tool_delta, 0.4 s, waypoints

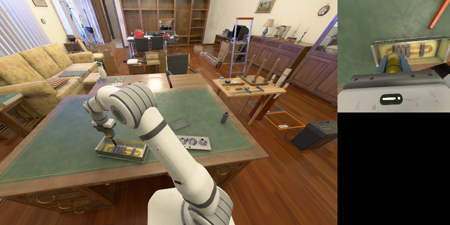R -364 562 433, -1 100 1, 99 1 -16, 33. Base. Camera 709, 0 66 75, 100 0 0

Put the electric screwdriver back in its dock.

R500500496500500500467 B500500500
